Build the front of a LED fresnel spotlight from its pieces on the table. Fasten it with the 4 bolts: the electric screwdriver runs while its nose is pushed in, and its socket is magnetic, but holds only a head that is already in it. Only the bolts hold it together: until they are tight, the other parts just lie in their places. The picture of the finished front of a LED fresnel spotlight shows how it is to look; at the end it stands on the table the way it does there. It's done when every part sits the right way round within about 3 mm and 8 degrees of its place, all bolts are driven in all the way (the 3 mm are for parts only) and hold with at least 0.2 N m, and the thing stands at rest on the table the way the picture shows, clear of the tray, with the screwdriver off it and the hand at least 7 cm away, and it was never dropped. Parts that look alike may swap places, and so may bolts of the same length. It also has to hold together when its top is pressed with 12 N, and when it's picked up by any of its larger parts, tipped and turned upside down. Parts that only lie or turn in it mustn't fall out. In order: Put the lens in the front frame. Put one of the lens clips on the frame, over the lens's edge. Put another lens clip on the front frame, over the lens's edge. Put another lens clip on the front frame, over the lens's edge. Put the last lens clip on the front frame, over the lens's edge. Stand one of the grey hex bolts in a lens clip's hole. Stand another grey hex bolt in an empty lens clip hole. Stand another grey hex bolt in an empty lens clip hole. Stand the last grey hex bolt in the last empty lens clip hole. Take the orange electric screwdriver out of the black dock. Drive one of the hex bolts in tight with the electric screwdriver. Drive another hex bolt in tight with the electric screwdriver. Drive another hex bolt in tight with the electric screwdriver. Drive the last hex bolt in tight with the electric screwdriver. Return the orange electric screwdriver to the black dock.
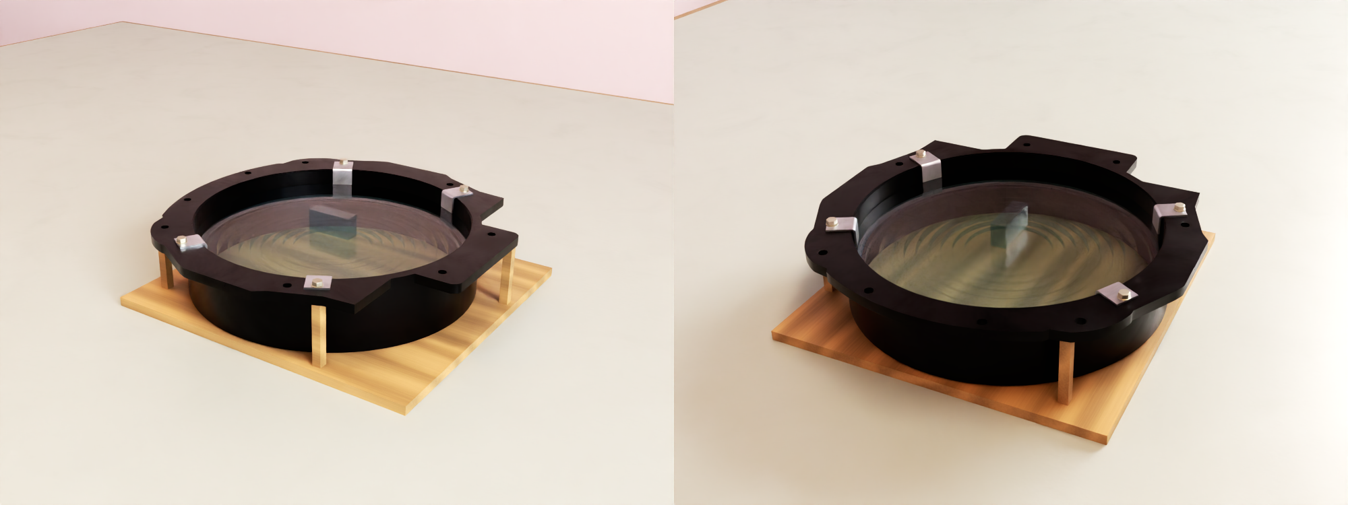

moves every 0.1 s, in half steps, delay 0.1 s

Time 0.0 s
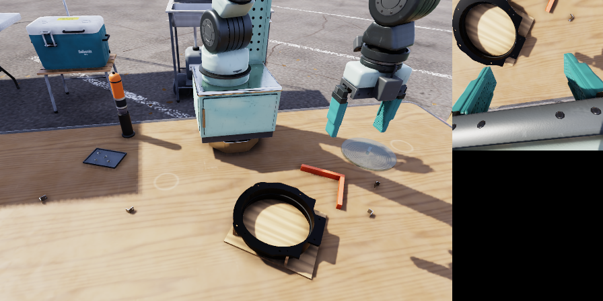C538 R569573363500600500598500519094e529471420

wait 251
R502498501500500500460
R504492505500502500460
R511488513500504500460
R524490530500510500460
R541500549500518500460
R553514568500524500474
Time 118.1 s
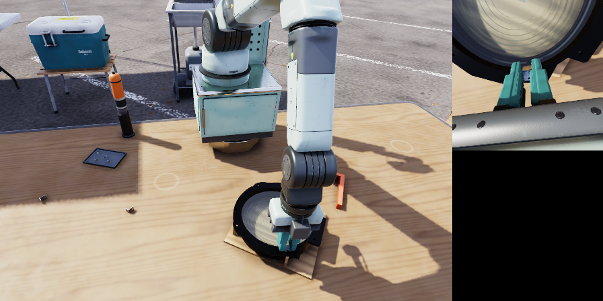C538 R539633338500600500600500508013e533507384

R500500500500500500507
R500502500500500500500
hold
hold
hold
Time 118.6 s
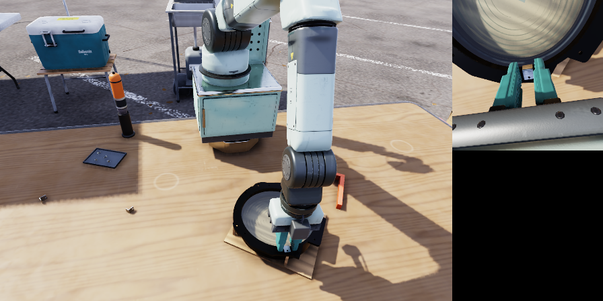C538 R540633338500600500600500508020e533507384

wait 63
R500496500
R499488502
R491476504500506500500
R474466508500520500500
R453464514500538500519
R427472523500560500500
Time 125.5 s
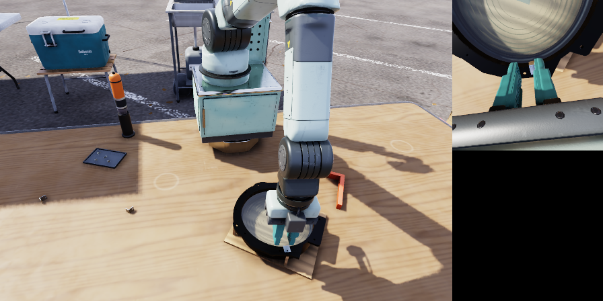C538 R536628339500600499600500499020e532503385

R412482528500572500500
R407488530500578500500
R404492530500582500500
R402496529500582500500
R404500530500578500500e467494497
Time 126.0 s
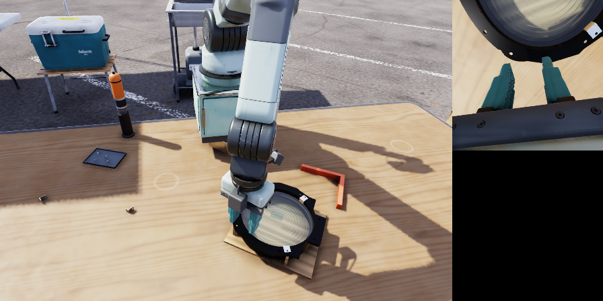C538 R516624345500600499582500443039e524496388

R402502529500578500500
R405504529500578500500
R402506529501580503500
R404508530500580504500
R405508529500580504500
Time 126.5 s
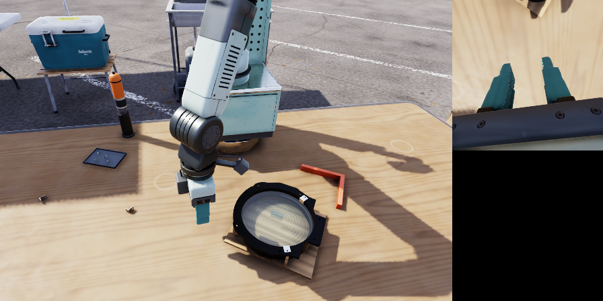C538 R491625353499600500526500404039e515495386

R407510530501578505500
R409512531501578505500
R405516533502580508500
R406520531504578509500
R408524532505578507500
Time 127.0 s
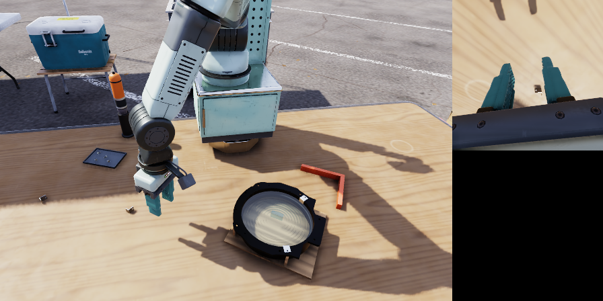C538 R464628361495600503450500413039e507500382

R411528530506576506500
R416534530506572506500
R434536522504556505500
R453534514502538504500
R475528507503520502500
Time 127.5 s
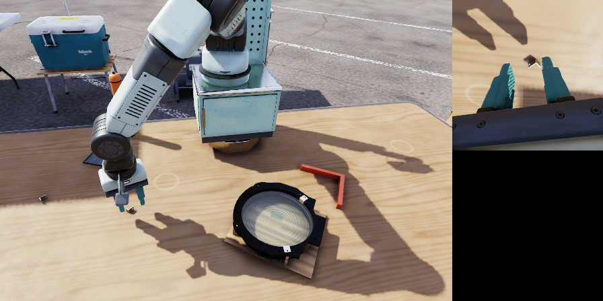C538 R444636368495599512410500457039e499514375

R490518501502508501500
R497508501
hold
R500500500
hold
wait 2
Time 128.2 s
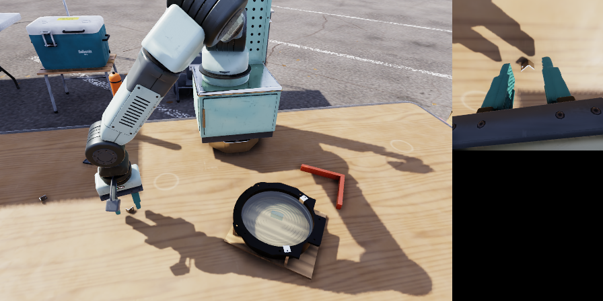C538 R442640369495599513408500462039e497519373

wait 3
R500502500500500500491
R500506500
R502510501500502500500
R502512501
R502512501
R502510501
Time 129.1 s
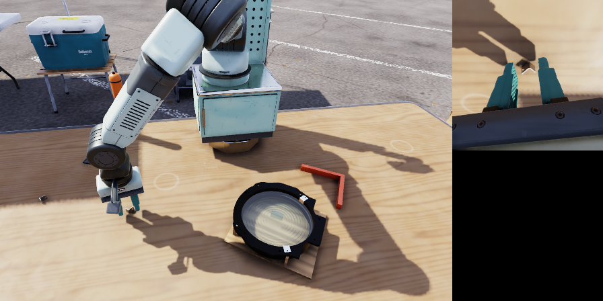C538 R442642369495599513407500463030e496520372

R502510501500502500500
R500510500
R499510502
R499510502
R499508502
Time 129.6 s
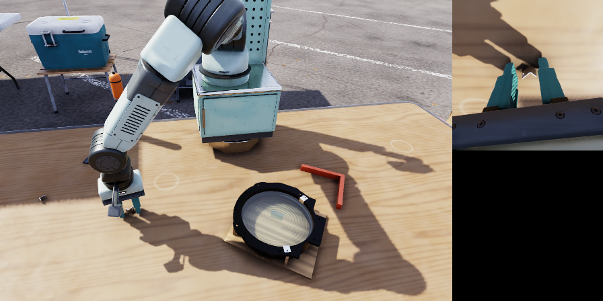C538 R442644369495599513407500463030e496522372

R500506500
R500506500
R500506500
R500504500
R500500500
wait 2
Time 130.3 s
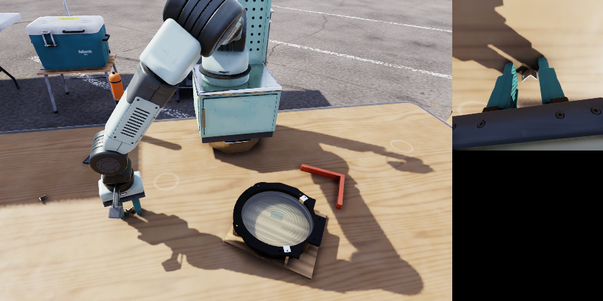C538 R442646369495599513407500463030e495523371

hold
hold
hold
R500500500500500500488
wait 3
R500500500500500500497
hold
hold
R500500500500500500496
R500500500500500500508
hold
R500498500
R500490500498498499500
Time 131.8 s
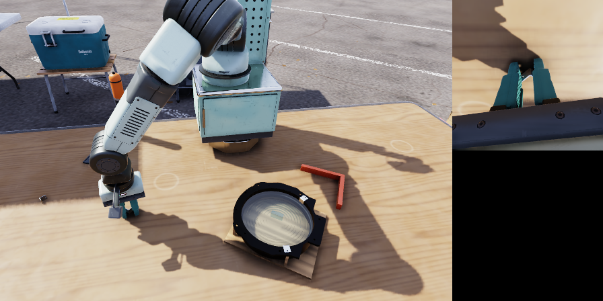C538 R442646369495599513407500463019e495523371

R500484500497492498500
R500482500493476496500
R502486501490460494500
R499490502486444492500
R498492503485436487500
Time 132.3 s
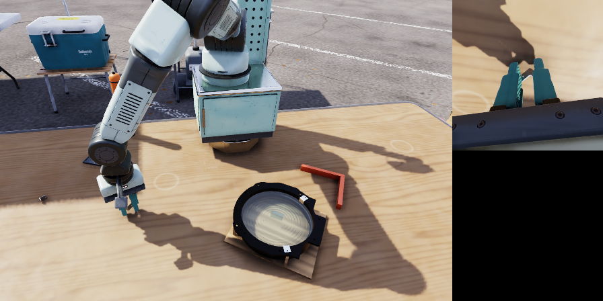C538 R442642369496600506416500445019e491517374

R499494502478438478500
R500496500474446469500
R499496502472452461500
R500498500473458455500
R499500502475464451500
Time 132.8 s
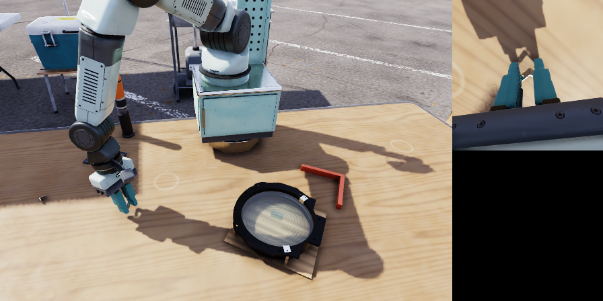C538 R442641369521597489453500412019e464509387

R499500502479466449500
R501502503483468449500
R499504502486472448500
R499504502489478455500
R499504502493482464500
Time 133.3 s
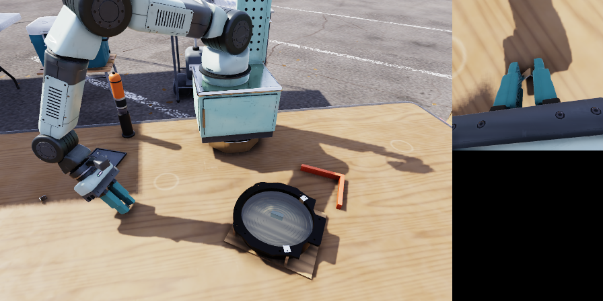C538 R442641370564576486479500402019e443524395

R502504501495488476500
R500504500497494485500
R500502500
hold
hold
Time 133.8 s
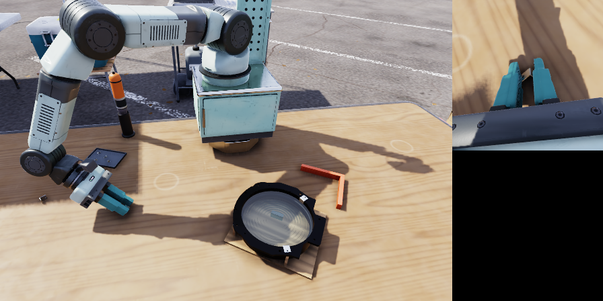C538 R441642370576564489486499401019e437536398

hold
R500502500
R500504500
R500508500
R502508501
R502506501
R500504500
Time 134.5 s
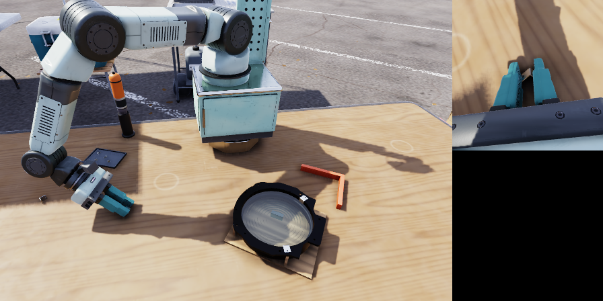C538 R442643370576564489486499401019e437537398

R498504499500498500500
R498504499
R500500500
R500500500499502502500
hold
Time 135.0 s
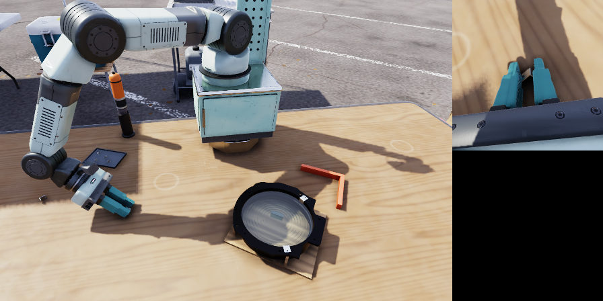C538 R442643370576564490487500401019e437538397

hold
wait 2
R498500499500498500514
R498500499500498500512
R500500500500500500500
hold
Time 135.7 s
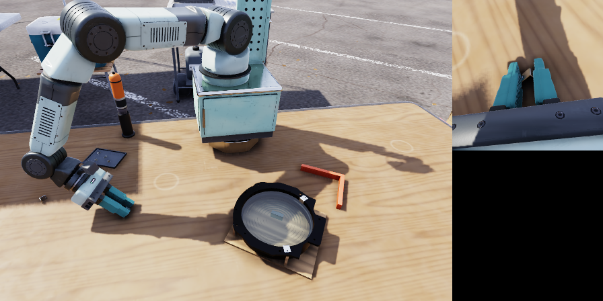C538 R442643370576564490487499401027e437538397

hold
hold
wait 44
R500496500
R500488500
R500480500502508501500
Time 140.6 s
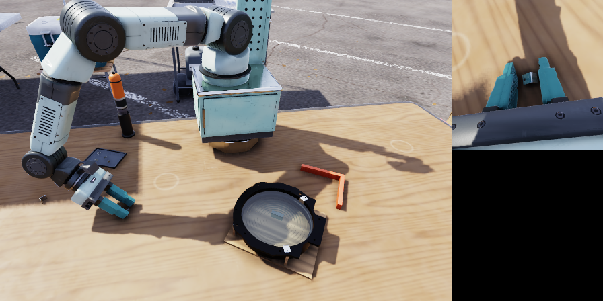C538 R442643370576564489487499401031e437537398

R497476501502526504500
R496478502502546508508
R496484502503562511500
R496490502506574510500
R495494504506580510500
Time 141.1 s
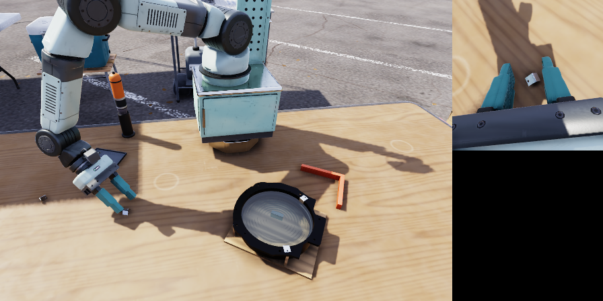C538 R441638370564569466453500412039e436525402

R495494504508582509500
R495496504509580508500e500452537
R494498503512580507500
R494500503513582505500
R495502504512576502500
